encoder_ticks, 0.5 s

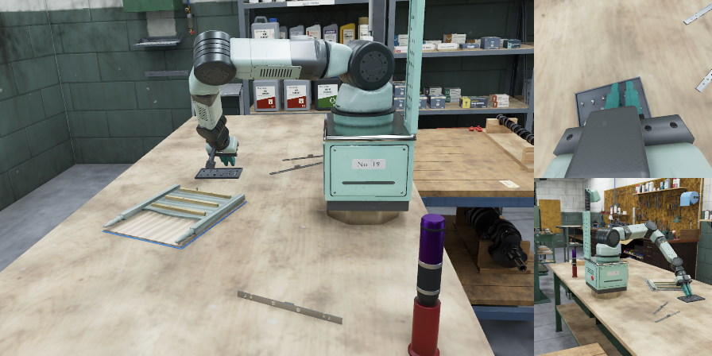R joints -20 80 -49 103 27 12 72, 423 -319 802, -5 -69 -72, -100 7 0, 12. Camera 81 1213 1284, 13 -93 -33, -99 -12 -5
1823,2964,1487,3220,2353,2181,2869,12

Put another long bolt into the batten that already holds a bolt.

1803,3002,1474,3211,2365,2180,2892,12
